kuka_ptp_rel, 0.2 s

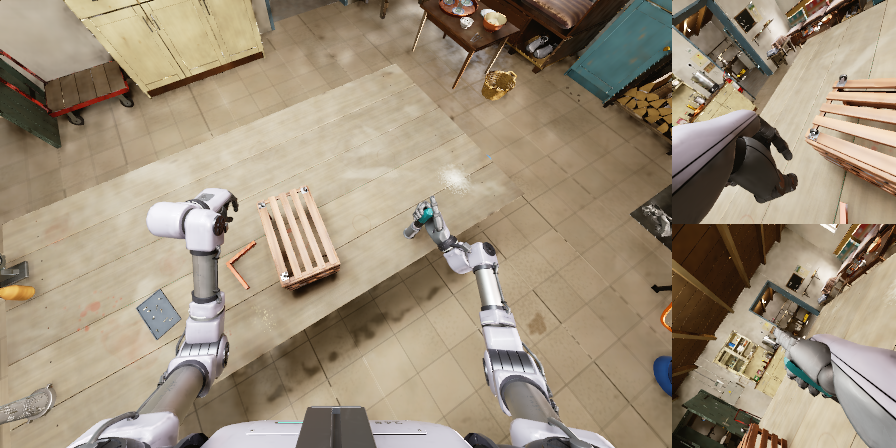R joints 3 27 73 136 -50 -15, 514 -252 188, 23 96 14, 97 -23 -2, 0, tips 66 95 80, 22 56 88, 5 53 87, -12 53 85, -31 59 83. L joints 8 14 118 14 -88 0, 495 320 239, 0 5 -100, -99 11 0, 8, tips 15 -30 124, 22 -63 125, 5 -44 74, -11 -40 66, -27 -38 59. Torso joints 702. Base. Head 0 69. Camera 216 0 869, 36 0 -93, 0 -100 0

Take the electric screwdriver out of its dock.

R: PTP_REL {A1 0.37, A2 0.15, A3 0.11, A4 -0.27, A5 -0.23, A6 0.81}
R: GRIP(0.4)
R: SET_index({index_x -0.1, index_y -1.4, index_z -1.0})
R: SET_middle({middle_x 0.0, middle_y -1.5, middle_z -1.2})
R: SET_ring({ring_x 0.2, ring_y -1.6, ring_z -1.6})
L: PTP_REL {A1 0.06, A2 -0.09, A3 -0.05, A4 -0.06, A5 0.00, A6 -0.04}
L: GRIP(8.6)
